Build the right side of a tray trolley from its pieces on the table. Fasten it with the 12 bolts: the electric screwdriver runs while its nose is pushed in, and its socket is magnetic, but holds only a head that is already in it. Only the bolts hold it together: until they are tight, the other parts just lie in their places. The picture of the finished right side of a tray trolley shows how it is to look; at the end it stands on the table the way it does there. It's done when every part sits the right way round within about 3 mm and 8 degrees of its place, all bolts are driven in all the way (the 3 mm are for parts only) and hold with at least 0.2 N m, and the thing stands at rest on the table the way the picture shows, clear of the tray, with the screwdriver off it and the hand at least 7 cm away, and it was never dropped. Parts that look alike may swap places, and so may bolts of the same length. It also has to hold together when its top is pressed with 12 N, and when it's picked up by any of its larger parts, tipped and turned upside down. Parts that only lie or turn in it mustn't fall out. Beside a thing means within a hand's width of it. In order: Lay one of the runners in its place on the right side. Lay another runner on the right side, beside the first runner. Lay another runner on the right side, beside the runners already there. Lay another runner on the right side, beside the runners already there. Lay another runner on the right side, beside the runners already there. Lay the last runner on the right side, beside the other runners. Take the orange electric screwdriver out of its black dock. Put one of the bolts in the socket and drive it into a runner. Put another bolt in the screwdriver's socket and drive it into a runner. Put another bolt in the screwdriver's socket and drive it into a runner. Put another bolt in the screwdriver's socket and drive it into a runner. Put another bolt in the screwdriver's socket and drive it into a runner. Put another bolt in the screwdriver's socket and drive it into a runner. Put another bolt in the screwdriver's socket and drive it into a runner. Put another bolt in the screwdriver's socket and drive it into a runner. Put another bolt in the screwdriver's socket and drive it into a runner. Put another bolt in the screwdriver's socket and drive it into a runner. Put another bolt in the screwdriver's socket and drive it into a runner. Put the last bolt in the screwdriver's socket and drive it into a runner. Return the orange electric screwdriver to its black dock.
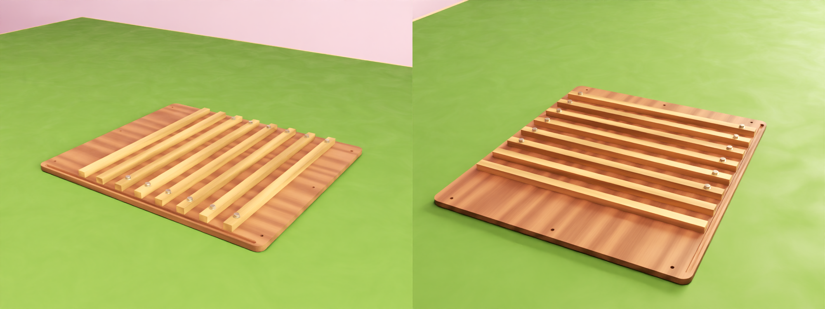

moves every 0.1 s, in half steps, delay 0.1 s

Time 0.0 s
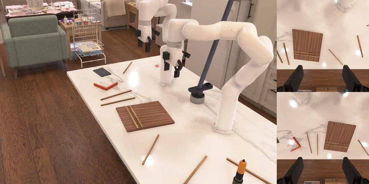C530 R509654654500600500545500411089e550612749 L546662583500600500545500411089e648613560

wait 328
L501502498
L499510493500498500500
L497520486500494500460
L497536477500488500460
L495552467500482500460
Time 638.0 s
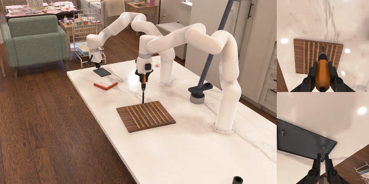C530 R417740777513597519413502549011e499635731 L510700638498600501589501545027e602615588

R498506499509498495500 L500506500
R497512497511496494500 L503510499
R499516502512496492500 L505510498
R498518504509496495500 L506512496
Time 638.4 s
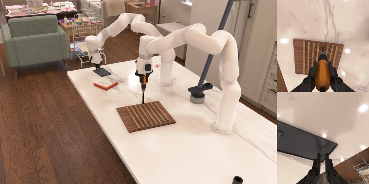C530 R417741777516595525412502547011e498636729 L510701638498600501589501545027e602615588

R498518499505498498500 L506516496
R500514500 L506518496
R500510500 L505516498
R500506500 L505516498
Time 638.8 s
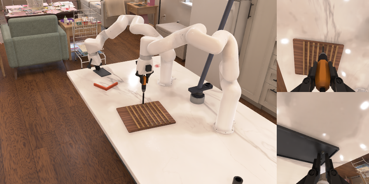C530 R416745777517594529411502546011e496639728 L511702638497600501589502545027e603614587

L507516499
hold
hold
L505516498
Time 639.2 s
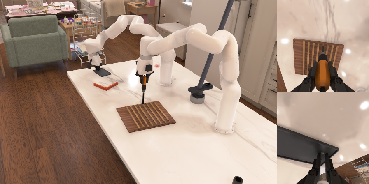C530 R416745777517594529411502546011e496639728 L511702638497600501589502546027e603614587

hold
hold
hold
hold
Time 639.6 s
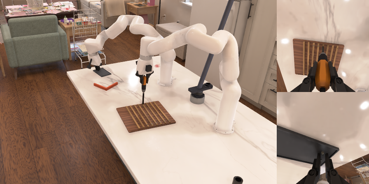C530 R416745777517594529411502546011e496639728 L511702638497600501589502545027e603614587

hold
hold
hold
R501502498500500500489 L505514498
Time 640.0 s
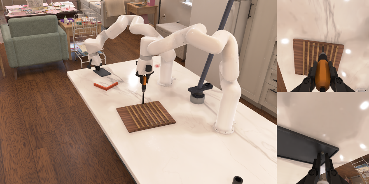C530 R416745777517594529411502546011e496639728 L511702638497600501589502545027e603614587

L505516498
L505518498
R500502500
hold
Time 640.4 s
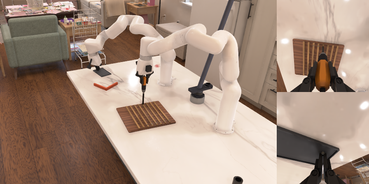C530 R416745777517594529411502546002e496639728 L511703638497600501589502546027e603614587

L505516498
hold
hold
R500498500 L506516496
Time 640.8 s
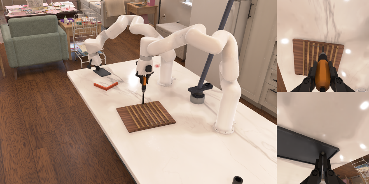C530 R416745777517594529411502546002e496639728 L511703638497600501589502546027e603614587

R500490500
R499474502 L505516498
R497456501 L505516498
R500444500498500499500
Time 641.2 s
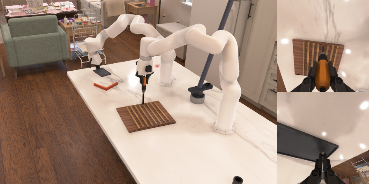C530 R416742777517594529411502546002e496638728 L511703638497600501589502546027e603614587

R502436494
R508442486494498498500
R516452472489494495500 L505516498
R530470456482490492500
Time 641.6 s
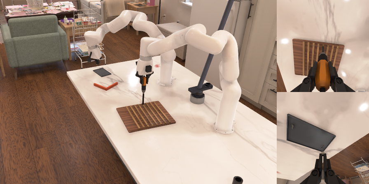C530 R418729775517595526411504545002e501632728 L511703638497600501589502545027e603614587

R539482441476488490500
R546492429470486489500 L506516496
R550496426469484491500 L505516498
R551496428469484491500 L505516498
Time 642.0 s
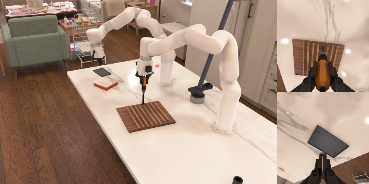C530 R428725760522597508407519532002e509625729 L511703638497600501589502545027e603614587

R550494426466484492500
R552494425466484492500 L505516498
R549494427467486495500 L505516498
R550498424466484494500
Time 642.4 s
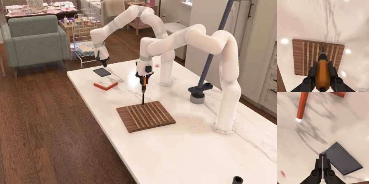C530 R438724744527596488405529515002e516620729 L511704638497600501589502546027e603615587

R549498427467484495500
R550494426467484496500
R548494425466486498500
R550494426466486498500 L505516498
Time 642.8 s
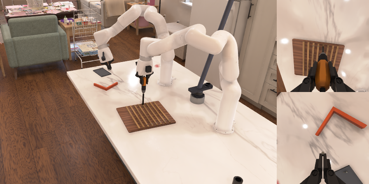C530 R448723730531591472405532498002e520618730 L511704638497600501589502546027e603615587

R550494430466488498500
R548492429465488500500
R550494430466488503500
R551494428466486503500
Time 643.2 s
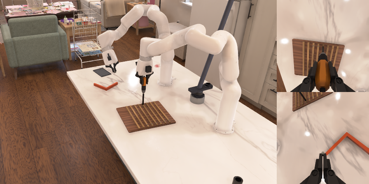C530 R460721712535580451407529479002e527614729 L511704638497600501589502546027e603615587

R549494427466488503500
R550494424464488502500
R549492423465490505500
R550492424465490505500
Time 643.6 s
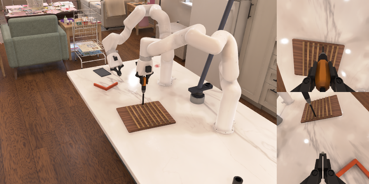C530 R469720698539568438408520465002e529613729 L511704638497600501589502546027e603615587

R547490427465492506500
R547494431467492505500
R539494441472494505500
R531494453476496505500
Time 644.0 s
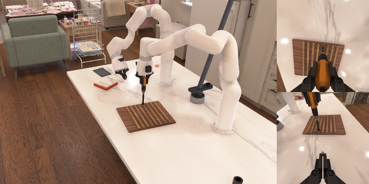C530 R480718681541552425411505456002e532613727 L511704638497600501589502546027e603615587

R522496468483498504500
R512498483
R506500492496500500500
hold
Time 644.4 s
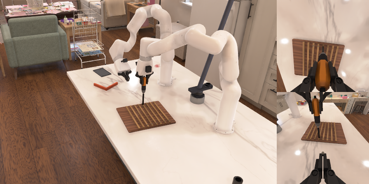C530 R483718677540547421411500454002e532612727 L511704638497600501589502546027e603615587

R499500502500500500500
R498500499
R498500499
hold
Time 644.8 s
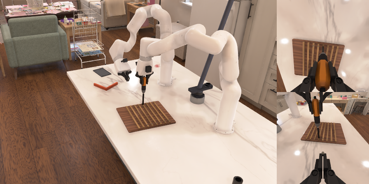C530 R483718677540546421411500455002e532612727 L511704638497600501589502546027e603615587

hold
hold
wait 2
L505514498
L503508499
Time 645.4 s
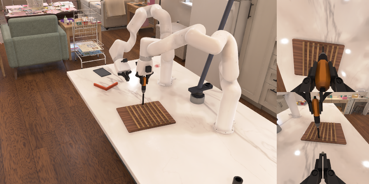C530 R483718677540546421411500454002e532612727 L511704638497600501589502546027e603615587

R501500498 L500500500
R505500493 L500500500
R510500482 L500500500500500500500
R515500470 L508500506498500506500
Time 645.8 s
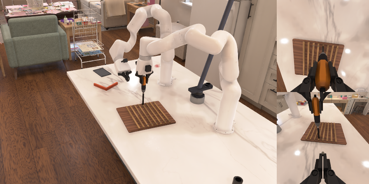C530 R484718676540546421411500454002e532612727 L510703638498600501589501546027e602615587

R523500458 L517502512494500513500
R532500442 L524502515490502518500
R537498429 L526504516491502520500
R542498422 L529506513490500522500
